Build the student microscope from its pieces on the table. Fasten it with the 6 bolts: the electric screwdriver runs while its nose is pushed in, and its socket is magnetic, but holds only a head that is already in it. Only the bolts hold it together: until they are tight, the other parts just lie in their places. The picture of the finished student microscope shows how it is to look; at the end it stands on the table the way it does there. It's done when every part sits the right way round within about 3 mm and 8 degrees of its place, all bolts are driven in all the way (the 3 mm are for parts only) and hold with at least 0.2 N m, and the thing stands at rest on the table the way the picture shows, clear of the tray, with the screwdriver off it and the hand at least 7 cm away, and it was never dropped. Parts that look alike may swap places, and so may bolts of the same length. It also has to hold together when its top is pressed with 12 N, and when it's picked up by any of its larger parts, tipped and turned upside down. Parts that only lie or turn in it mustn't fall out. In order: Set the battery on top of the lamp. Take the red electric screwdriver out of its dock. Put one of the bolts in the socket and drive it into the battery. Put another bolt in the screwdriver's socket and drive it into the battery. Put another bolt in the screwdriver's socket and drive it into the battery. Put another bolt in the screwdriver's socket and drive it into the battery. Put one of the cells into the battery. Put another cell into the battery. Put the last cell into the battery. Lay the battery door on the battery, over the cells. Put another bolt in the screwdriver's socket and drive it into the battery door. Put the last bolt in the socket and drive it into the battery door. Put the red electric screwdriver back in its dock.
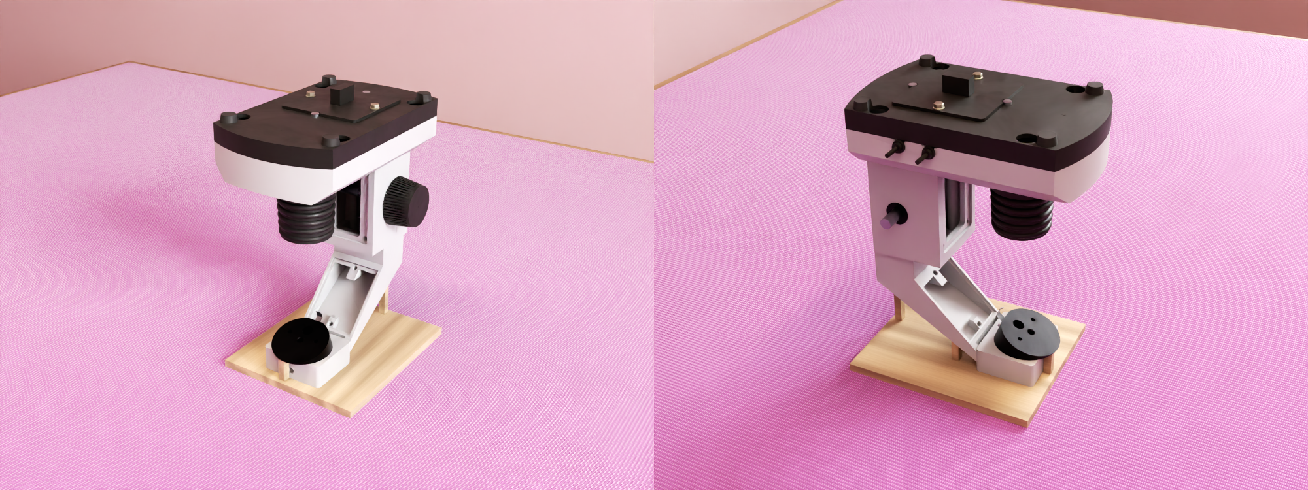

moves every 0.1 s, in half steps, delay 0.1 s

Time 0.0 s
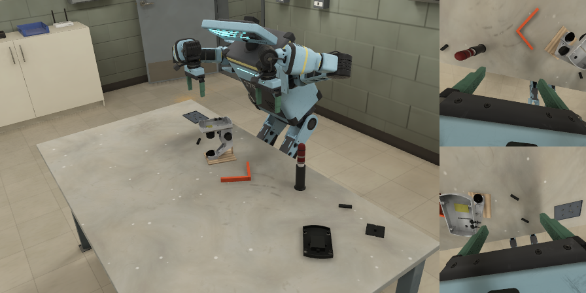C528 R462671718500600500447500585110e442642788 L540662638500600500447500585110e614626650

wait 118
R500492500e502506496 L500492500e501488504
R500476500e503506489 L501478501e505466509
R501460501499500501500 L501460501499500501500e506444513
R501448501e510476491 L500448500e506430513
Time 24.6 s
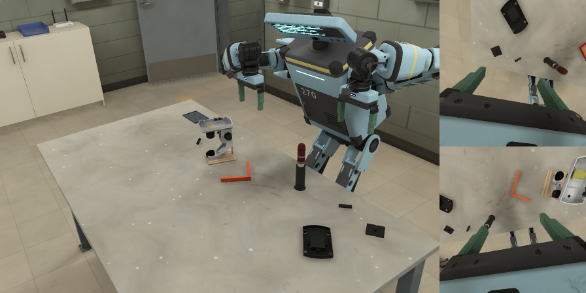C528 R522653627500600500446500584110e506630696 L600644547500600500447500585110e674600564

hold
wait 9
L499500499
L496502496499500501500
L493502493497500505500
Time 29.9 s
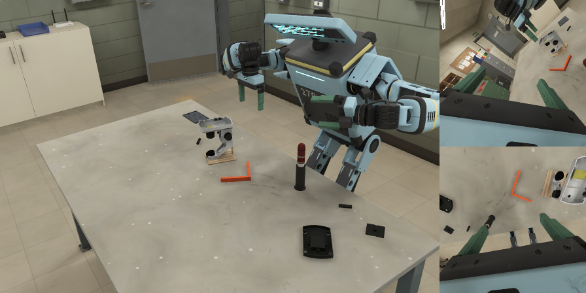C528 R522653627500600500446500584110e506630695 L569634555418515555535590527110e683639557

Re500500500 L509580508471520464500e468506485
L510580499471516462500
L516574491467514457500e464502484
L518562481467510460500
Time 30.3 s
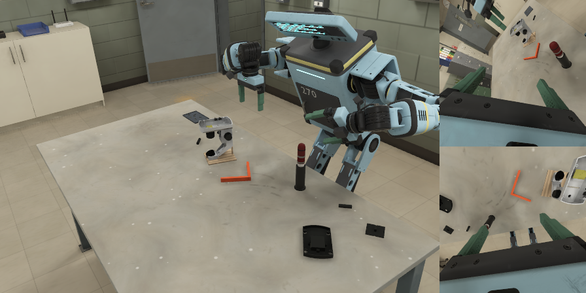C528 R522654627500600500446500584110e506630696 L571651557434546560559581503110e677641554

L518558476468506461500e468492488
L519552470471504462500
L520540463471500464500e472488490
L521534460472498466500
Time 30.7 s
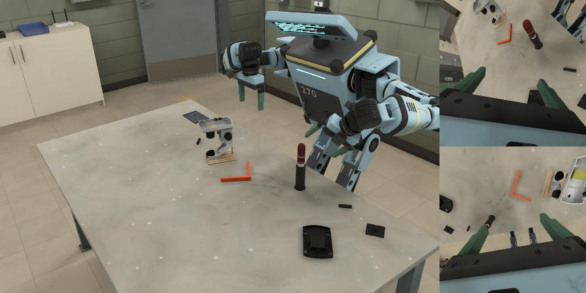C528 R522653627500600500446500584110e506629696 L574663552455575549579558483110e670640551

L521522460472496469500
L519516459472494472500e478486493
L519510459473494473500
L521502460476492476500
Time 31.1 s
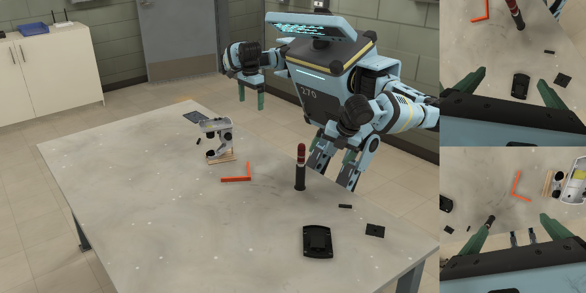C528 R522653627500600500446500584110e506630695 L579669544474592531591534476110e664638550

L519500464477492477500e483484496
L516498467480492480500
L514494471483492483500
L514494474484494485500
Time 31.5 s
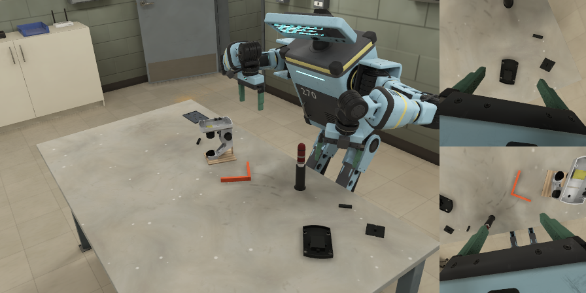C528 R522653627500600500446500584110e506630695 L583669535489598513596514477110e661635549

L513494478487494488500
L509494484489494491500
L505494488491496492500e496488501
L503496492493498495500
